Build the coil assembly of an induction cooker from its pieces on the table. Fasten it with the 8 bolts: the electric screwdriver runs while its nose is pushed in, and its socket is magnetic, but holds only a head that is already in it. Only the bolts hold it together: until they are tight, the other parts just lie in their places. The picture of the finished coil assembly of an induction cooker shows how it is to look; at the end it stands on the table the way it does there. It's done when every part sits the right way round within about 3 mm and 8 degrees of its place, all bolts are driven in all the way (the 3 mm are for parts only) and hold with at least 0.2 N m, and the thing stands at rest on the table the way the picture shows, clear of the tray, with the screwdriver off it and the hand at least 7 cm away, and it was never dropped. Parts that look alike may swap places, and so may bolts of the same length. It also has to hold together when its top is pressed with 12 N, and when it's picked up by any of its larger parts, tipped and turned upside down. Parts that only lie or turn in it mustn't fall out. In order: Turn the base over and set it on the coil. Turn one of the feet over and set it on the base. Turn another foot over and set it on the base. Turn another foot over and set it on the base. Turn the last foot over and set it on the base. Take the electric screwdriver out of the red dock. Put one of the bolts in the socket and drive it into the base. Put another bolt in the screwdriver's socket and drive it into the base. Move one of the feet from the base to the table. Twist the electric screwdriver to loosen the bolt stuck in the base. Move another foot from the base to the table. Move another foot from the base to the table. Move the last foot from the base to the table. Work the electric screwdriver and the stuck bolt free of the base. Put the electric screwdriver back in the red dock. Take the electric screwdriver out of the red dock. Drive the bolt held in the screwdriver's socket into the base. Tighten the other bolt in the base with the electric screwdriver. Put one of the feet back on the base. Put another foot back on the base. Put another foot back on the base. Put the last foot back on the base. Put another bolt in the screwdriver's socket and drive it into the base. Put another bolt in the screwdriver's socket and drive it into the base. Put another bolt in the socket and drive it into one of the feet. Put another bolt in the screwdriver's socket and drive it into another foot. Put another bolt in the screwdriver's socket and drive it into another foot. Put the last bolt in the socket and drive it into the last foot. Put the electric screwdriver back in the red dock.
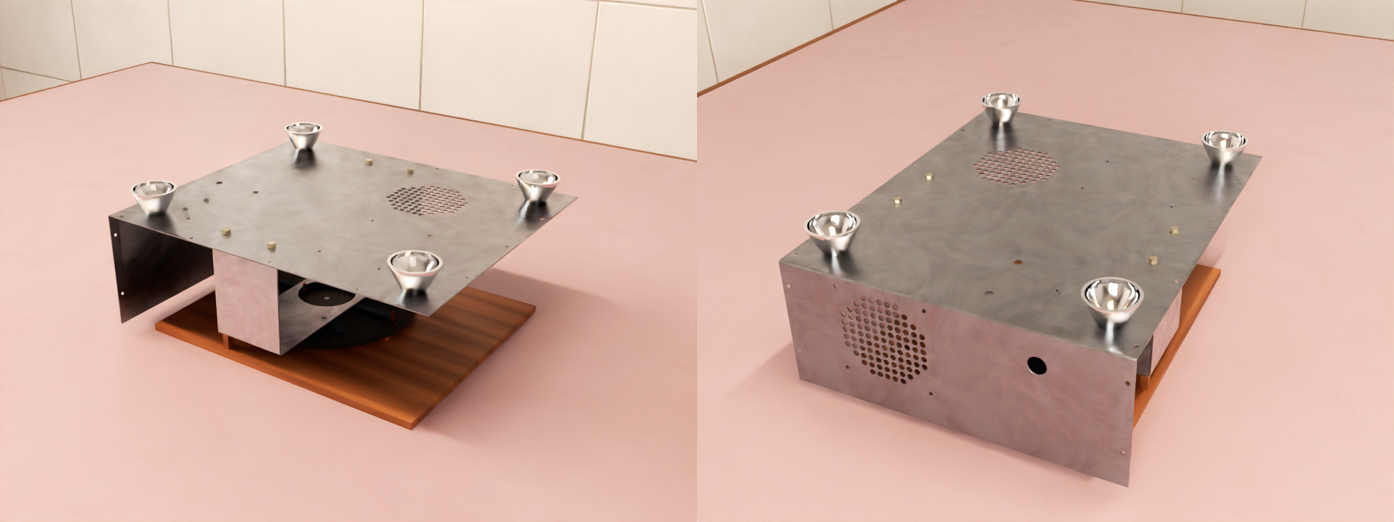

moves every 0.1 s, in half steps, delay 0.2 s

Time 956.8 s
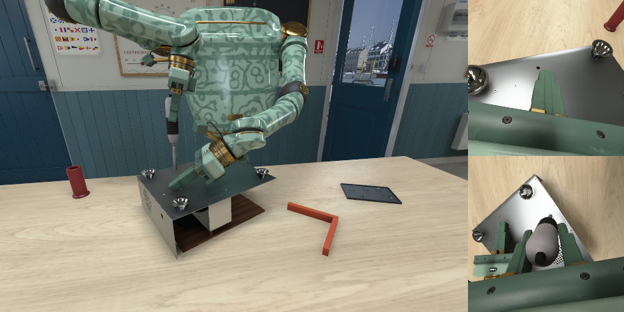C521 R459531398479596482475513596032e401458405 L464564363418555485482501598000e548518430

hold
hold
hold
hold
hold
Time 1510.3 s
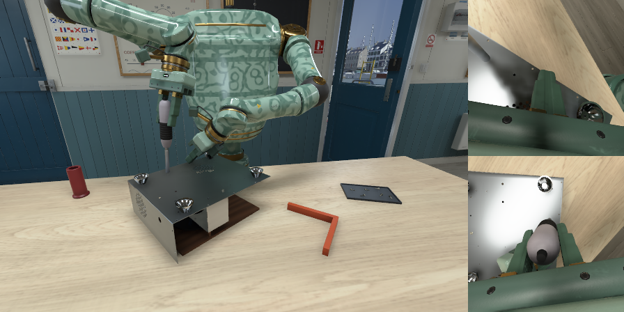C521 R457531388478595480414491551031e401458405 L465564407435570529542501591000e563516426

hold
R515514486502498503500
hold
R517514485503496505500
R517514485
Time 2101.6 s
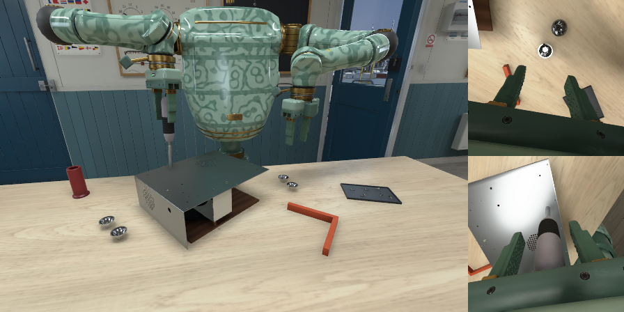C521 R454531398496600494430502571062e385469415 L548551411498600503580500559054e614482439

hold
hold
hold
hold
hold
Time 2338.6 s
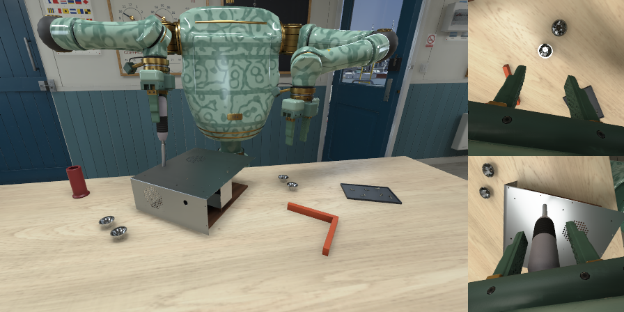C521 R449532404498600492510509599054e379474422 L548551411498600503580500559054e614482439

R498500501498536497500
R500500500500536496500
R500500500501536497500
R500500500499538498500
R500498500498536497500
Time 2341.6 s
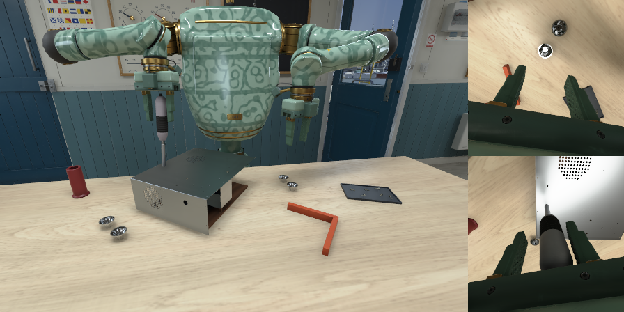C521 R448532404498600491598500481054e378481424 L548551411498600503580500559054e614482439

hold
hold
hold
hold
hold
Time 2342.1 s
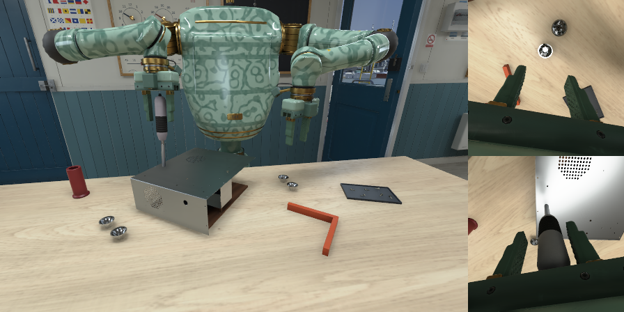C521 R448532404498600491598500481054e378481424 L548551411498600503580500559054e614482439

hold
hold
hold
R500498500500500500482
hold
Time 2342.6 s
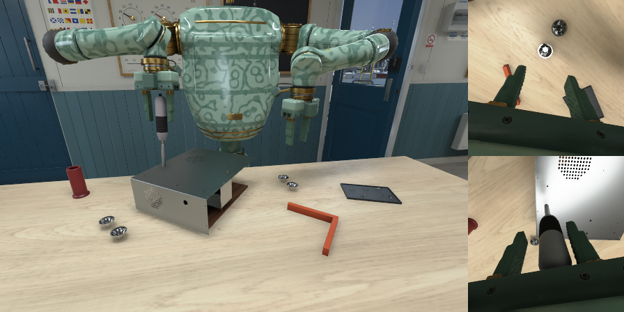C521 R448532404498600491598500481054e378481424 L548551411498600503580500559054e614482439

hold
hold
hold
hold
hold
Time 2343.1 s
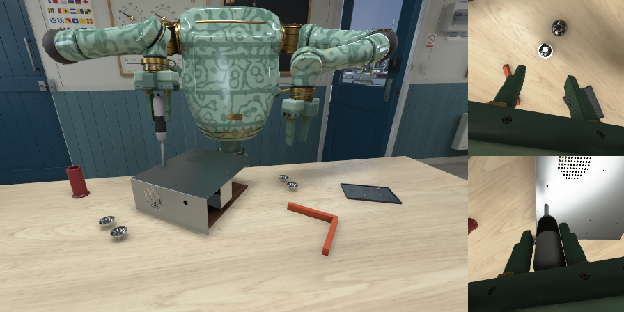C521 R448532404498600491598500481036e378481424 L548551411498600503580500559054e614482439

hold
hold
hold
hold
hold
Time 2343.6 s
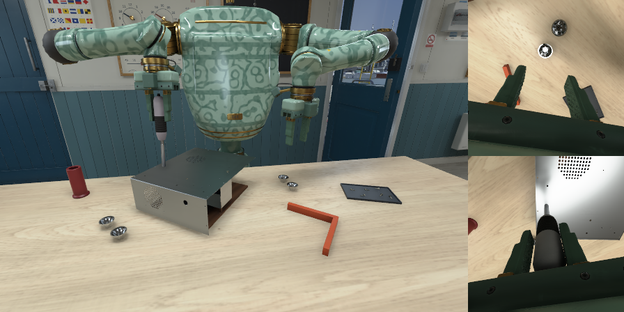C521 R448532404498600491598500481036e378481424 L548551411498600503580500559054e614482439

hold
R500500500500498500500
R500500500500486500500
R497498499500474500500
R496498500500468500500
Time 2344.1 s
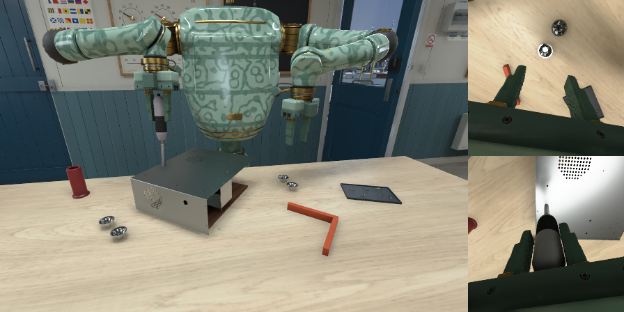C521 R448532404499600491599500488036e378481424 L548551411498600503580500559054e614482439

R497498499500468500500
R498498501500468500500
R496498500500468500500
R496498500500470500500
R498500501500472500500
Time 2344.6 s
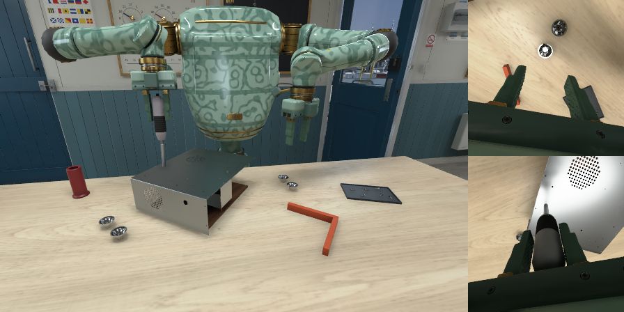C521 R447532404502600491598500519036e376479426 L548551411498600503580500559054e614482439

hold
R498500501500496500500
hold
hold
hold
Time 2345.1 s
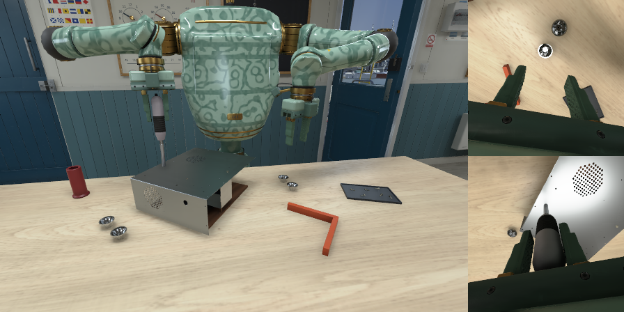C521 R447532404503600491596500529036e375479427 L548551411498600503580500559054e614482439

hold
hold
hold
hold
hold
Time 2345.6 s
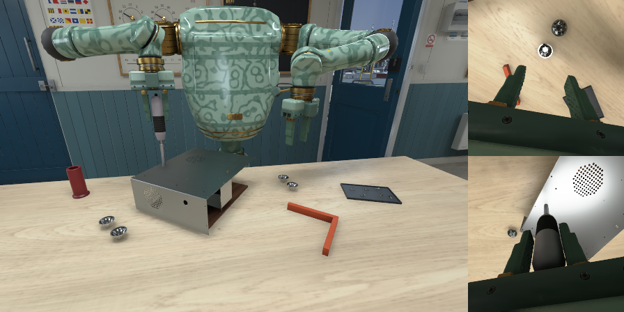C521 R447532404503600491596500529036e375479427 L548551411498600503580500559054e614482439

hold
R500498500500488500500
R499498498497474499500
R497498499497470499500
R496500500500470500500
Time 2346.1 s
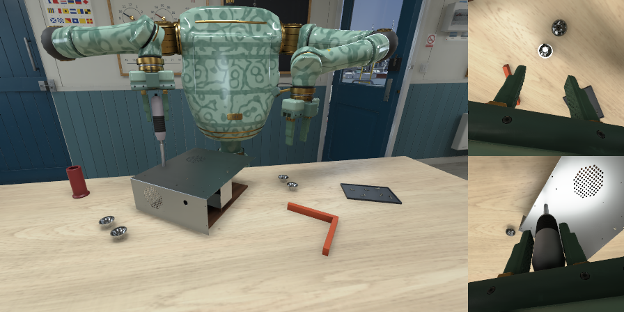C521 R447532403504599490591500540036e375478428 L548551411498600503580500559054e614482439

R496500498500468500500
R498500497500468500500
R497498499500468500500
R497498499500470500500
R497498499500480500500
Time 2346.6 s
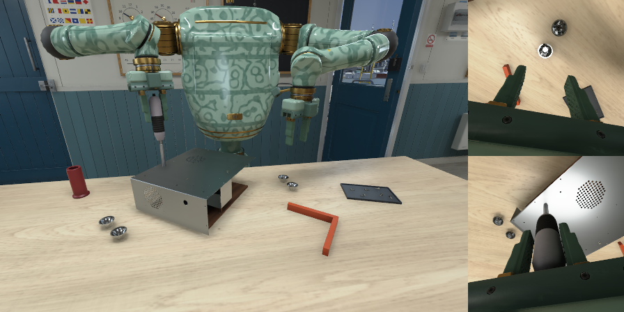C521 R446532403507599492577500564036e374477429 L548551411498600503580500559054e614482439

hold
hold
hold
hold
hold
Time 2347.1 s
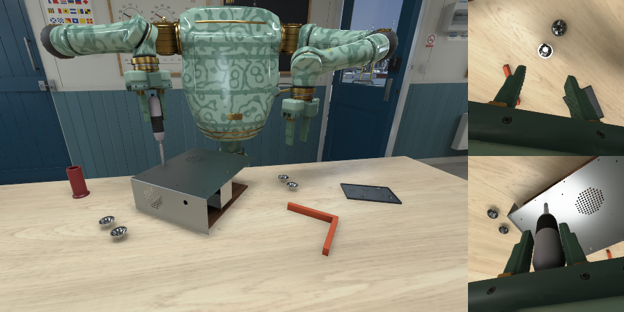C521 R446531403507599493571500570036e373477430 L548551411498600503580500559054e614482439

hold
hold
hold
hold
hold
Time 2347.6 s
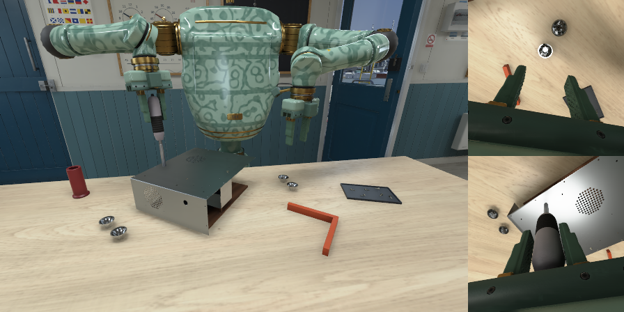C521 R446531403507599493571500570036e373477430 L548551411498600503580500559054e614482439

hold
R498500501500490500500
R497500499501478502500
R496500498501470502500
R498500497500468500500
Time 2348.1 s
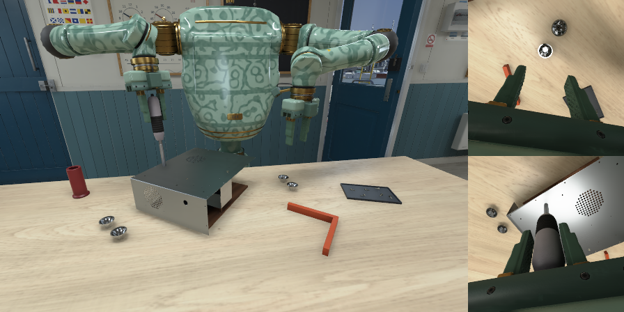C521 R445532402507600494563500578036e373477430 L548551411498600503580500559054e614482439

R498500497500470500500
R497498499500470500500
R497498499500468500500
R497500499500468500500
R499500498500476500500
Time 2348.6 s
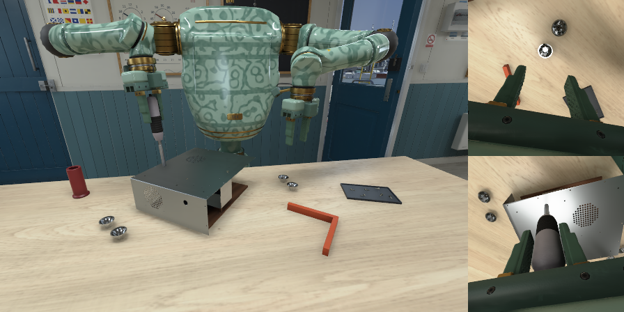C521 R445532402509600496539500592036e373476431 L548551411498600503580500559054e614482439

hold
hold
hold
hold
hold
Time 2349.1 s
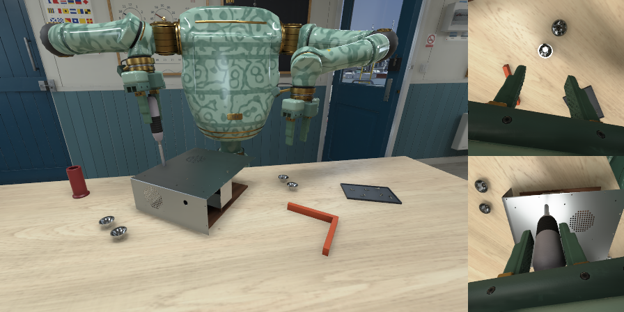C521 R445532401509600497529500596036e373476431 L548551411498600503580500559054e614482439

hold
hold
hold
hold
hold
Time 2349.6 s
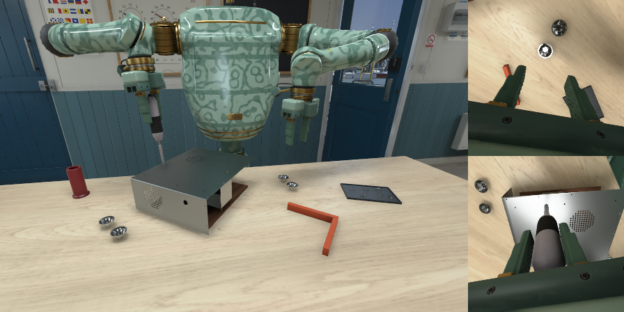C521 R445532401509600497529500596036e373476430 L548551411498600503580500559054e614482439

R500500500500492500500
R500500500500480500500
R501500497500472500500
R500498496500470500500
R500498496500468500500
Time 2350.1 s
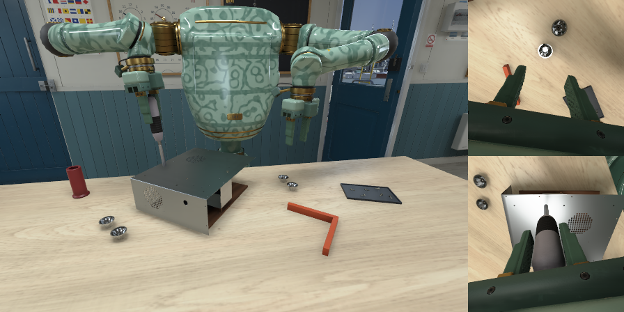C521 R445532401509600498517500599036e373476430 L548551411498600503580500559054e614482439

R501498497500468500500
R501500497500468500500
R501500497500470500500
R501498497500476500500
hold
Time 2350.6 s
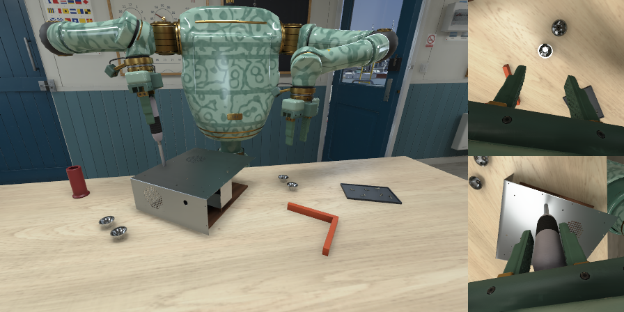C521 R445532400510600501486500599036e374475429 L548551411498600503580500559054e614482439

hold
hold
hold
hold
hold
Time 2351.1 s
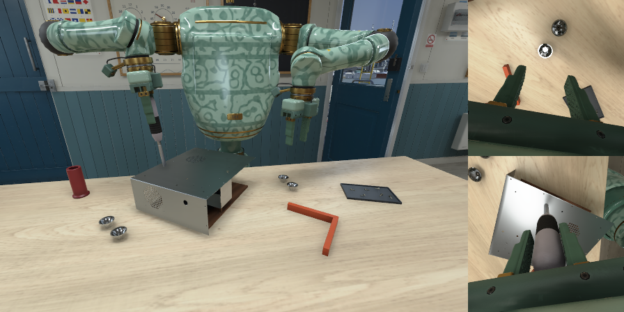C521 R445532400510600502481500598036e374475429 L548551411498600503580500559054e614482439

hold
hold
hold
hold
R500500500500498500500
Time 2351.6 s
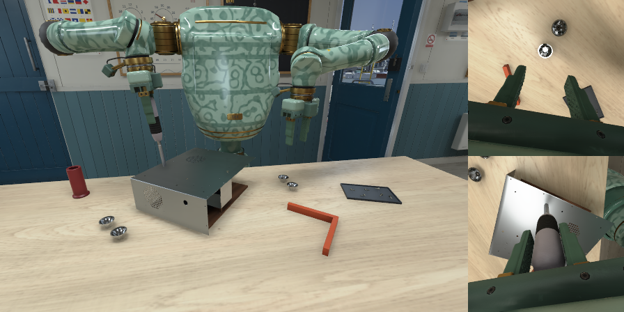C521 R445532400510600502481500598036e374475429 L548551411498600503580500559054e614482439

R500500500500486500500
R499500498500474500500
R499500498500468500500e502490496
R501500497500468500500
R501500497500468500500
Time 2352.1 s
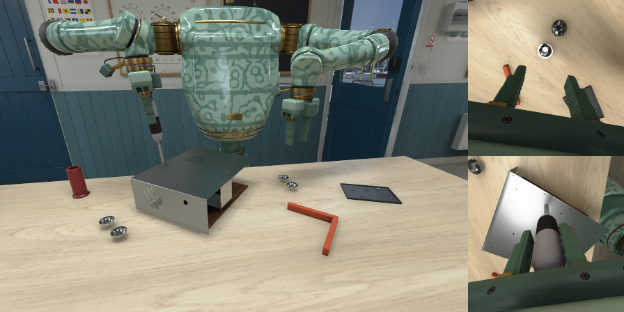C521 R445532399509600504462500593036e374474428 L548551411498600503580500559054e614482439

R502500499500468500500
R502498499500470500500
R501498497500472500500
R501500497500482500500
hold
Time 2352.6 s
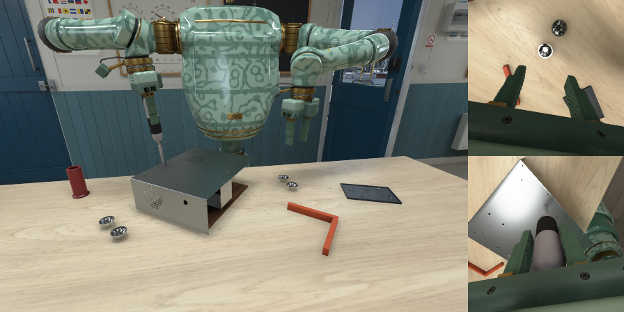C521 R445532398508599506438500578036e375473426 L548551411498600503581500559054e614482439

hold
hold
R501498502
hold
hold
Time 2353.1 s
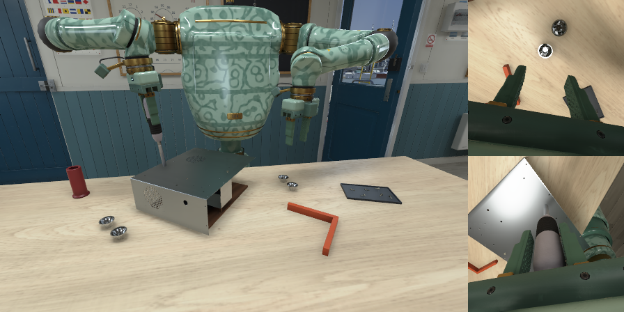C521 R445532398508599506437500578036e376473426 L548551411498600503580500559054e614482439

hold
hold
hold
hold
R500500500500492500500
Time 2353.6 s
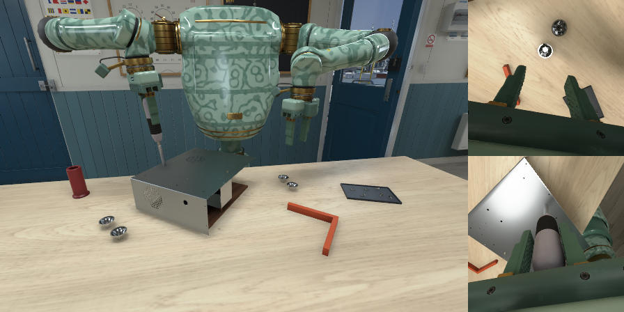C521 R445532398508599506437500578036e376473426 L548551411498600503580500559054e614482439

R502500499498478501500
R503498498498470501500
R503498498500468500500
R503500498500468500500
R502500496500470500500
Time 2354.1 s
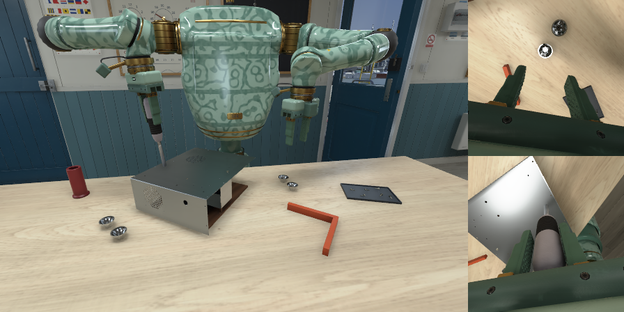C521 R446532398506600507421500561036e377472424 L548551411498600503580500559054e614482439

R502500499500470500500
R503500501500468500500
R504500502500476500500
R503498501
hold
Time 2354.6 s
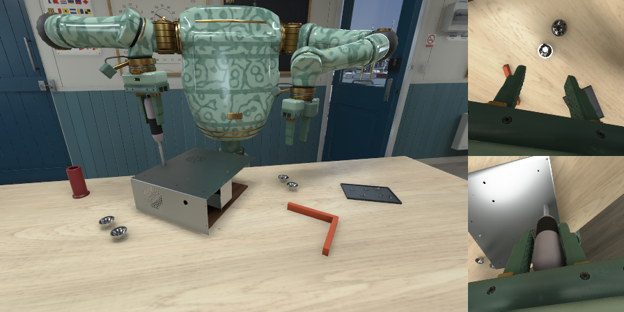C521 R447532397504600509408500540036e378472422 L548551411498600503580500559054e614482439

hold
hold
hold
hold
hold
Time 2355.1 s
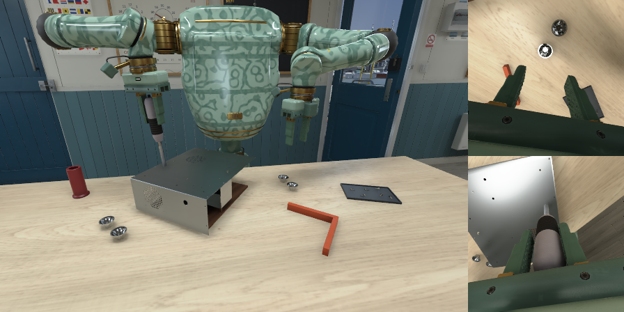C521 R447532397504600509408500540036e379471422 L548551411498600503580500559054e614482439

hold
hold
hold
R501500502500496500500
R501500502500484500500
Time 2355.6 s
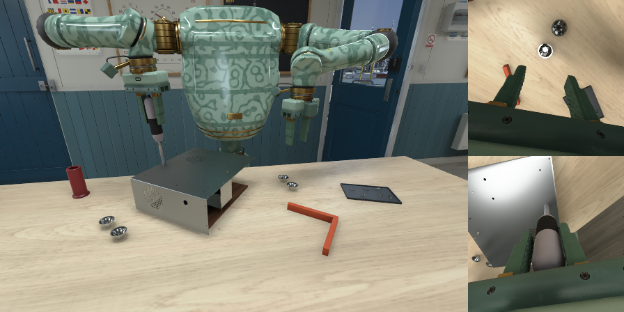C521 R447532397504600509408500540036e379471422 L548551411498600503580500559054e614482439

R502498499500474500500
R502498499500470500500
R503498501500468500500
R503500501500468500500
R503500501500468500500
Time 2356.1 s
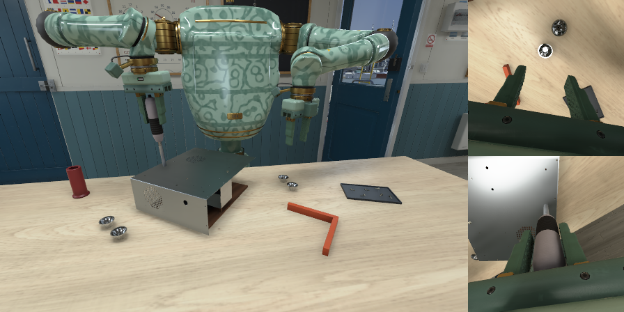C521 R447532397502600510401500514036e380471421 L548551411498600503580500559054e614482439

R504498500500468500500
R503498501500472500500
R501498502500484500500
hold
hold
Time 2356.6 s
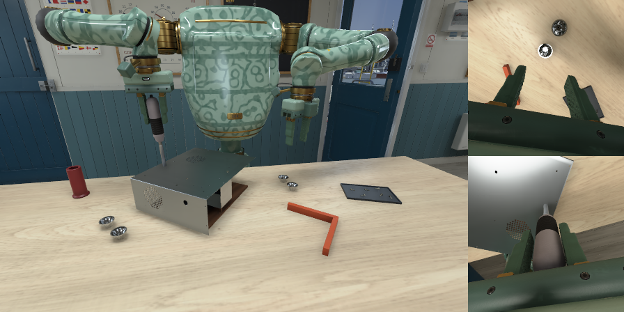C521 R448532397500600510400501491036e381469419 L548551411498600503580500559054e614482439

hold
hold
hold
hold
hold
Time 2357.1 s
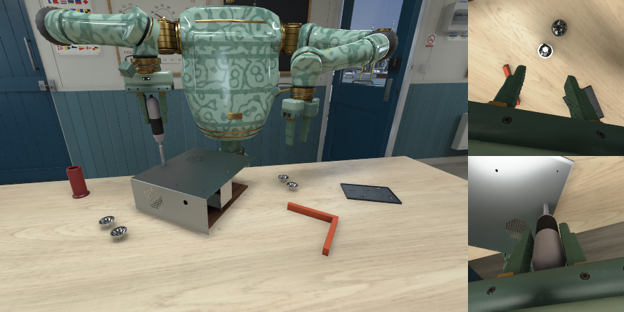C521 R448532397500600510400501491036e381469419 L548551411498600503580500559054e614482439

hold
hold
R501500502500500500520
hold
hold
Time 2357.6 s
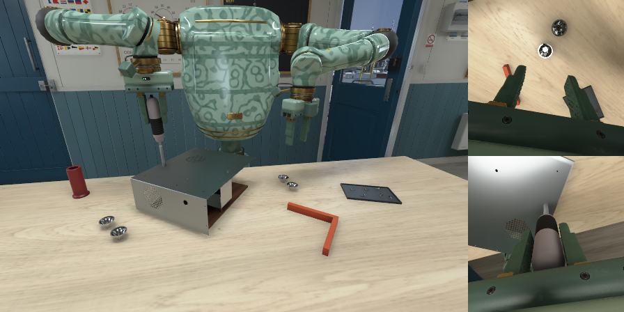C521 R448532397500600510400501491048e381469419 L548551411498600503580500559054e614482439

hold
hold
hold
hold
hold
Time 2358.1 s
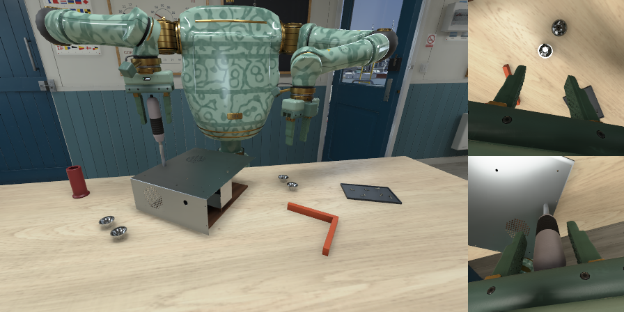C521 R448532397500600510400501491056e381469419 L548551411498600503580500559054e614482439

hold
hold
hold
hold
hold
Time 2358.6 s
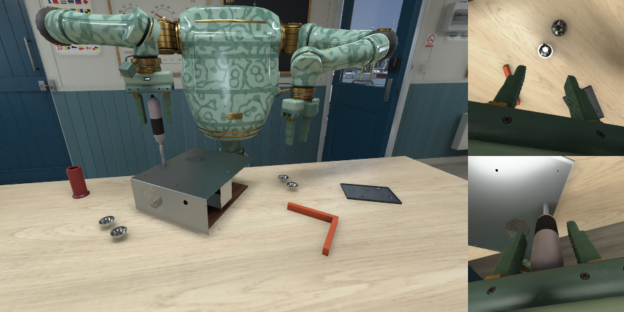C521 R448532397500600510400501491056e381469419 L548551411498600503580500559054e614482439

hold
hold
hold
hold
hold
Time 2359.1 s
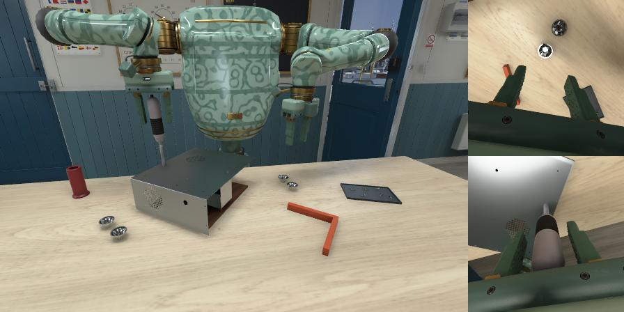C521 R448532397500600510400501491056e381469419 L548551411498600503580500559054e614482439

hold
hold
hold
hold
hold
